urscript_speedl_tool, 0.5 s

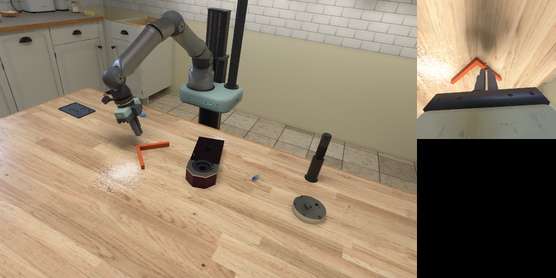R -229 543 883, 31 95 2, 27 -10 96, 5. Base. Camera 617, 4 53 85, 100 -8 0

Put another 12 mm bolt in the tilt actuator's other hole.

speedl(in_tool([-0.207, -0.066, 0.039, 0.17, -0.79, 0.34]), a=5)
rq_move(255)
set_base([0.000, 0.000, 0.000])
